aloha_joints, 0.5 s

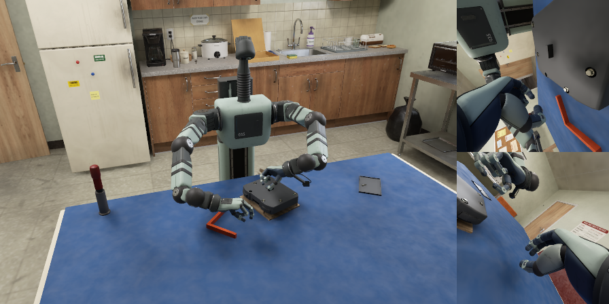R joints 95 31 31 43 -59 -42 -49, 645 -176 861, 22 55 -81, 30 75 59, 18, tips 13 24 105, 20 55 105, 5 54 106, -8 34 56. L joints 103 6 38 53 -58 -71 -121, 510 -63 889, 13 -76 -64, 98 18 0, 8, tips 15 -25 90, 15 -54 91, 6 -37 62, -9 -34 56. Torso joints 602. Base. Camera 1586 -473 1615, -87 22 -44, 26 97 -3
[1.802, 0.104, 0.657, 0.933, -1.017, -1.238, -2.109, 0.10, 0.015, -0.025, 0.090, 0.015, -0.054, 0.091, 0.006, -0.037, 0.062, -0.009, -0.034, 0.056, 1.652, 0.544, 0.533, 0.748, -1.038, -0.733, -0.859, 0.23, 0.013, 0.024, 0.105, 0.020, 0.055, 0.105, 0.005, 0.054, 0.106, -0.008, 0.034, 0.056, 0.602, 0.000, 0.000, 0.000]

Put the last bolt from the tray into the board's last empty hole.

[1.848, 0.225, 0.650, 0.973, -1.025, -1.525, -2.073, 0.10, 0.015, -0.024, 0.090, 0.015, -0.054, 0.091, 0.006, -0.037, 0.062, -0.009, -0.034, 0.055, 1.653, 0.544, 0.533, 0.748, -1.038, -0.732, -0.859, 0.23, 0.013, 0.023, 0.105, 0.021, 0.055, 0.105, 0.005, 0.055, 0.106, -0.009, 0.034, 0.056, 0.602, 0.000, 0.000, 0.000]
